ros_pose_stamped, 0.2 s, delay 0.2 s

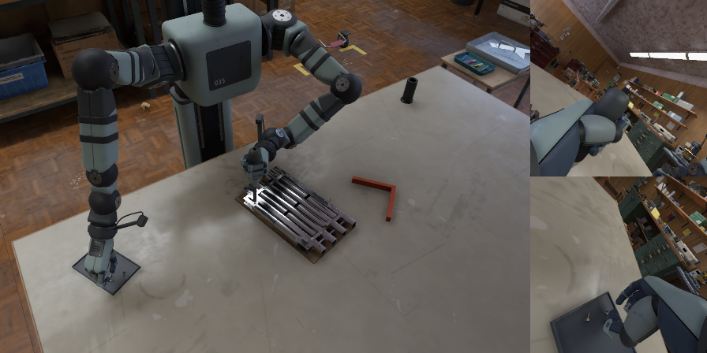R 437 -527 27, 0 0 -100, 72 -70 0, 4, tips 15 27 90, 15 52 92, 5 36 62, -9 34 55. L 422 -147 186, 0 -99 12, -100 -1 -10, 0, tips 31 -55 86, 16 -28 62, 5 -27 61, -7 -24 57. Base. Camera 1101 -506 939, -59 38 -71, 54 84 1
right_pose: {position: {x: 0.4374, y: -0.5268, z: 0.0274}, orientation: {x: 0.921, y: 0.390, z: -0.002, w: 0.001}}
right_gripper: {position: 0.0043}
right_thumb: {thumb_x: 0.0150, thumb_y: 0.0273, thumb_z: 0.0901}
right_index: {index_x: 0.0152, index_y: 0.0522, index_z: 0.0916}
right_middle: {middle_x: 0.0051, middle_y: 0.0362, middle_z: 0.0624}
right_ring: {ring_x: -0.0085, ring_y: 0.0341, ring_z: 0.0553}
left_pose: {position: {x: 0.4217, y: -0.1472, z: 0.1858}, orientation: {x: 0.447, y: -0.492, z: 0.554, w: 0.501}}
left_gripper: {position: 0.0000}
left_thumb: {thumb_x: 0.0306, thumb_y: -0.0547, thumb_z: 0.0859}
left_index: {index_x: 0.0162, index_y: -0.0281, index_z: 0.0620}
left_middle: {middle_x: 0.0047, middle_y: -0.0272, middle_z: 0.0613}
left_ring: {ring_x: -0.0073, ring_y: -0.0240, ring_z: 0.0566}
base: {forward: 0.0000, left: 0.0000, turn_left: 0.000}

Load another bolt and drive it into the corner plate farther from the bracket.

right_pose: {position: {x: 0.4371, y: -0.5268, z: 0.0273}, orientation: {x: 0.921, y: 0.390, z: -0.002, w: 0.001}}
right_gripper: {position: 0.0042}
right_thumb: {thumb_x: 0.0150, thumb_y: 0.0274, thumb_z: 0.0901}
right_middle: {middle_x: 0.0051, middle_y: 0.0363, middle_z: 0.0626}
right_ring: {ring_x: -0.0085, ring_y: 0.0343, ring_z: 0.0554}
left_pose: {position: {x: 0.4214, y: -0.1474, z: 0.1932}, orientation: {x: 0.447, y: -0.493, z: 0.553, w: 0.501}}
left_thumb: {thumb_x: 0.0281, thumb_y: -0.0609, thumb_z: 0.0816}
left_index: {index_x: 0.0181, index_y: -0.0362, index_z: 0.0440}
left_middle: {middle_x: 0.0051, middle_y: -0.0372, middle_z: 0.0463}
left_ring: {ring_x: -0.0085, ring_y: -0.0361, ring_z: 0.0448}
